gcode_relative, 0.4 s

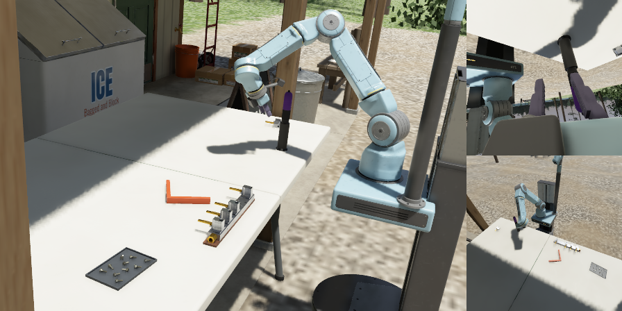R 491 2 182, -37 -41 -83, 73 -68 1, 38. Base. Camera -12 1805 720, 30 -88 -36, -93 -36 9

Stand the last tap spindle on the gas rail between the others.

G91 G1 X12.7 Y-91.6 Z-1.7 A-1.4 B-0.3 C7.7 S38.2
